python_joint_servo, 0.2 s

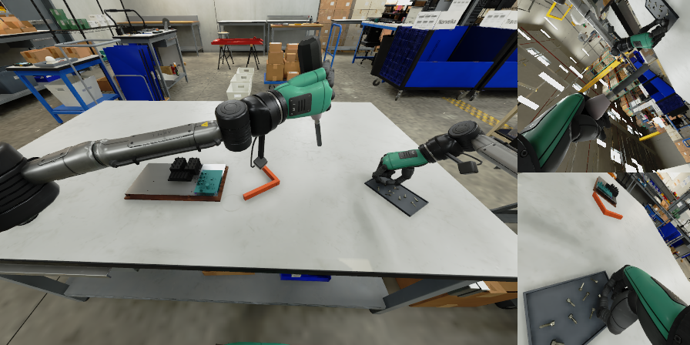R joints 80 55 -63 52 110 -79 -80, 603 -403 1, -1 -2 -100, 34 94 -2, 0, tips 17 39 106, 19 52 108, 7 44 68, -10 41 60, -21 40 55. L joints 97 33 -82 110 -14 -22 10, 606 -109 309, 95 -28 9, 29 95 -13, 0, tips 16 -62 116, 22 -47 118, 5 -32 116, -10 -38 76, -22 -36 73. Torso joints 149. Base. Head 2 29. Camera 201 2 430, 72 2 -69, 3 -100 -1
right.servo_j([1.393, 0.952, -1.098, 0.910, 1.924, -1.371, -1.394])
right.gripper.move(0.000)
right.move_thumb(0.017, 0.039, 0.106)
right.move_index(0.019, 0.052, 0.108)
right.move_middle(0.007, 0.044, 0.068)
right.move_ring(-0.010, 0.041, 0.060)
right.move_little(-0.021, 0.040, 0.055)
left.servo_j([1.696, 0.581, -1.438, 1.913, -0.251, -0.386, 0.170])
left.gripper.move(0.000)
left.move_thumb(0.016, -0.062, 0.116)
left.move_index(0.022, -0.047, 0.118)
left.move_middle(0.005, -0.032, 0.116)
left.move_ring(-0.010, -0.038, 0.076)
left.move_little(-0.022, -0.036, 0.073)
torso.move(0.149)
base.move(0.000, 0.000, 0.000)
head.move(0.027, 0.505)

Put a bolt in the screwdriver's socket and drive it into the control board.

right.servo_j([1.400, 0.956, -1.095, 0.916, 1.921, -1.380, -1.385])
right.move_thumb(0.018, 0.040, 0.105)
right.move_index(0.019, 0.051, 0.107)
right.move_middle(0.007, 0.044, 0.069)
right.move_ring(-0.010, 0.041, 0.061)
left.servo_j([1.707, 0.582, -1.445, 1.915, -0.236, -0.389, 0.170])
left.gripper.move(0.001)
left.move_thumb(0.024, -0.074, 0.109)
left.move_index(0.019, -0.036, 0.112)
left.move_middle(0.004, -0.031, 0.116)
left.move_ring(-0.010, -0.040, 0.066)
left.move_little(-0.021, -0.039, 0.059)
